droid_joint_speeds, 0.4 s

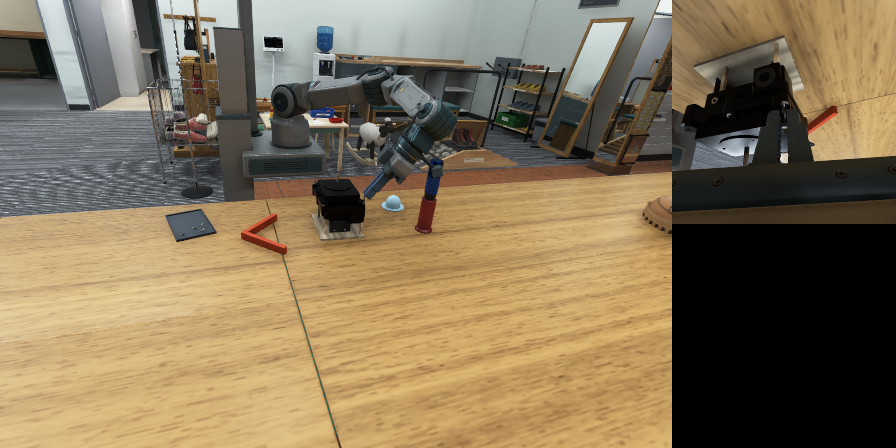R joints 48 74 -70 55 31 91 102, 145 -605 128, -54 19 -82, -32 -95 -1, 6. Torso joints 456. Base. Camera -184 -1333 458, 28 84 -47, 95 -29 6

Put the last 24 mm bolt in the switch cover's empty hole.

[0.00, 0.01, 0.01, 0.00, 0.00, -0.01, 0.01, 0.97, 0.000, 0.000, 0.000, 0.000]
